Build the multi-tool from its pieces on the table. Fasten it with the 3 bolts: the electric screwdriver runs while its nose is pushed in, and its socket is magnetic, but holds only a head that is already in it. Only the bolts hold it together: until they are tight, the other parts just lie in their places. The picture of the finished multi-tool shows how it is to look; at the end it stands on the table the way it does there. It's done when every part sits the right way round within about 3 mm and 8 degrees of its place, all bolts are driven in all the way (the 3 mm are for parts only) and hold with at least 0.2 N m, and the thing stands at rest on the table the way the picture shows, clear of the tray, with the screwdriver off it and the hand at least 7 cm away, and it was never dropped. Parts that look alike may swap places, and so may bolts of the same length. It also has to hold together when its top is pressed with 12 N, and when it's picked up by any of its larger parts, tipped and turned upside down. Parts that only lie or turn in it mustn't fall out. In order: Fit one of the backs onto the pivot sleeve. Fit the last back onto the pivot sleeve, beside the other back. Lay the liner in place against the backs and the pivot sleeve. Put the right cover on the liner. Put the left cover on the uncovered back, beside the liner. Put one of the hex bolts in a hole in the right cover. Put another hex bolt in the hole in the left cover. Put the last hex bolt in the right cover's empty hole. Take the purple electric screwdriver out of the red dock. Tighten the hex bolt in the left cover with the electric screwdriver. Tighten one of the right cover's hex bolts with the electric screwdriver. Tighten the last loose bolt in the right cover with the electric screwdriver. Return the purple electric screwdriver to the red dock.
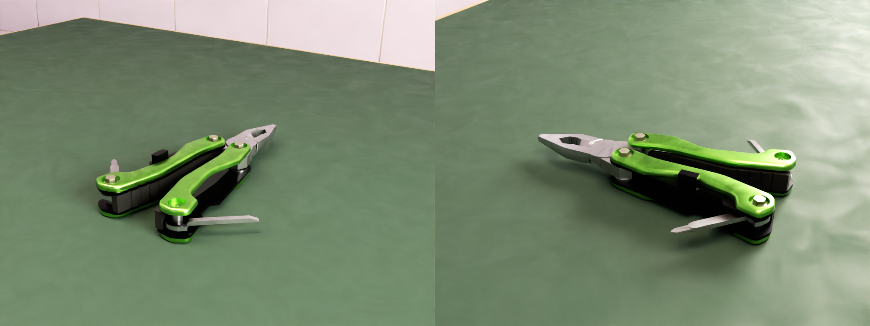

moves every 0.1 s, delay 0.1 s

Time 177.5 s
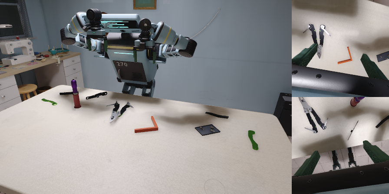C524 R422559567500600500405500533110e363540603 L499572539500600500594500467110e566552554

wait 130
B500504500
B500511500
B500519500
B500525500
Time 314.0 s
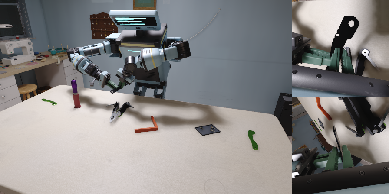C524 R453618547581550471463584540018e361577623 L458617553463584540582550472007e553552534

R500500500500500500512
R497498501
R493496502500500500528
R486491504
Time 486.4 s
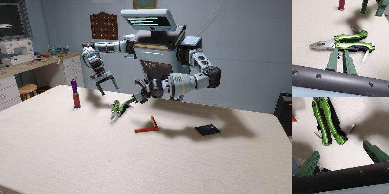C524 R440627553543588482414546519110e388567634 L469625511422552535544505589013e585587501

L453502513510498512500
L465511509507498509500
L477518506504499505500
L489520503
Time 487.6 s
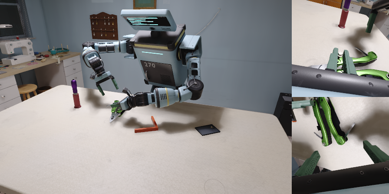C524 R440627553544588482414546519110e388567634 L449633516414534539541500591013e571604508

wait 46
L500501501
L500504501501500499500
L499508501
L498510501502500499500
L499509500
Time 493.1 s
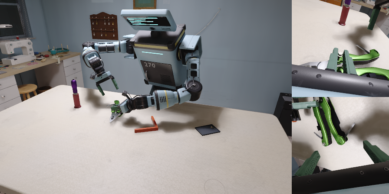C524 R440627553544588482414546519110e388567634 L449638516415534540541498591013e570606510

L500504500
L500503500
L500502500
hold
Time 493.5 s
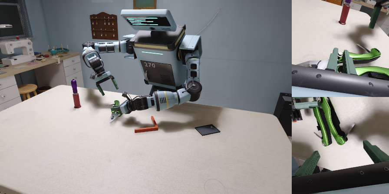C524 R440627553544588482414546519110e388567634 L449639516415534540541498591013e570607510

hold
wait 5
L500501500500500500514
L500501500500500500507
hold
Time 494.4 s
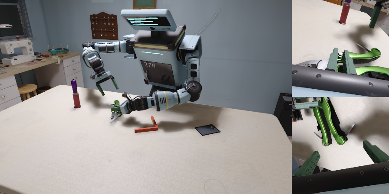C524 R440627553544588482414546519110e388567634 L449640516415534540541498591026e570607510

hold
L501499500
L504497498
L508495496
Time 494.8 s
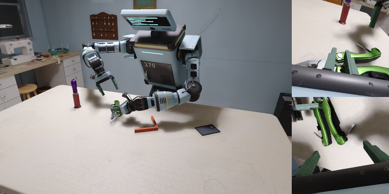C524 R440627553544588482414547519110e388567634 L449639516415534540541498591020e571607510

L511490495
L512485495500500500508
L513478495e514483491
L512475494500500500506
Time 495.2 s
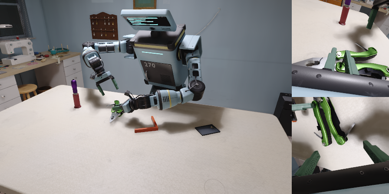C524 R440627553544588482414547519110e388567634 L454634514415534540541497591029e576603507

L509479495
L505488498
L502494499
hold
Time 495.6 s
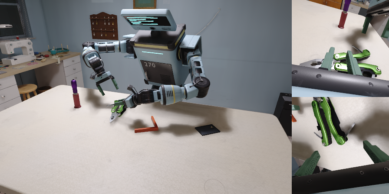C524 R440627553544588482414547519110e389567634 L457627512415534539541498591030e579599505

hold
hold
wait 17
L501500500500500499500
L507501499499500498500
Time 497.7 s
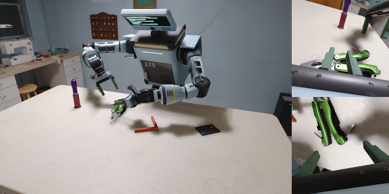C524 R440627553544588482414546519110e389567634 L457626512415535540541497591030e579598505

L517501496498500496505
L531502492496500491500
L542502488494500488503
L548503488493501487500
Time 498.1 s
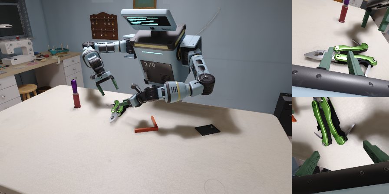C524 R440627553544588482414547519110e389567634 L470627509419547537541498591033e589591503

L550503489493501486500
L551502488493501486500
L553501488493501486500
L553501488494501485500e531475505
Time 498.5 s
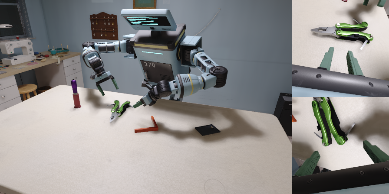C524 R440627553544588482414547519110e388567634 L492628504431565531541500591033e604580503

L553501488494501485504
L553501488493501486500
L553502487493501486500
L554502487493501485500
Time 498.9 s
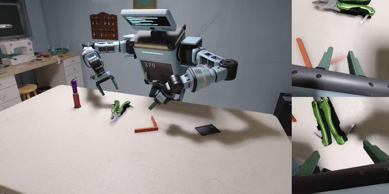C524 R440627553544588482414547519110e388567634 L515629498447581524542500591037e617572507

L554502488493501485500
L554502488493501485500e523488514
L554501487493501485503
L554500487494501485500
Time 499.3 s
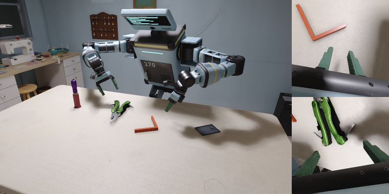C524 R440627553544588482414547519110e389566634 L538629493465593515543501590040e628567514

L554502487494501485500
L554500486493501485500
L554500486493501485503
L554500486494501485500
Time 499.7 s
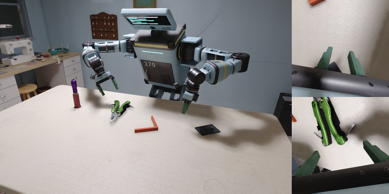C524 R440627553544588482414547519110e389566634 L562629487487599506544501590043e636566521

L553500486494501486500
L553501486493501485500
L551503487493501485500
L542511490495500488500
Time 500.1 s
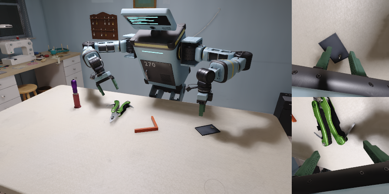C524 R440627553544588482414547519110e389566634 L584630481508600496545500589043e643565527

L531519493496500491504
L517521496
L505518498499501498497
L500511499
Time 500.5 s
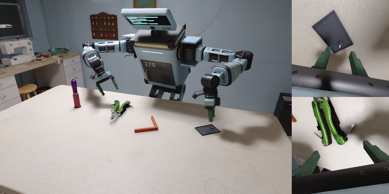C524 R440627553544588482414546519110e389566634 L593638479516598493545499589046e644566529

L500504500500500500500
L500500500
hold
hold
hold
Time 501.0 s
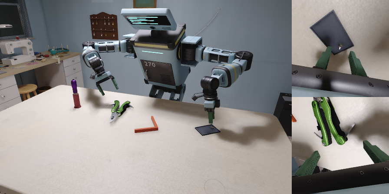C524 R440627553544588482414546519110e389566634 L593639479516598493545499589044e644566529

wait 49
L498497497500498500500
L495492493500496500500
L490489486500493500500
L485491479500489500500
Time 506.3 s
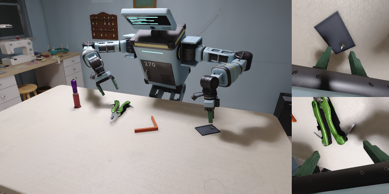C524 R440627553543588482414546519110e389566634 L590636476516598493540500592044e641567526

L486499479500490500500
L492510488500495500500
L498513497
L500508500
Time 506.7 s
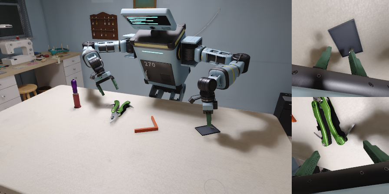C524 R440627553543588482414546519110e389566634 L586638470517598495531499595044e636568520

hold
hold
hold
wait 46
L501499500500498501500
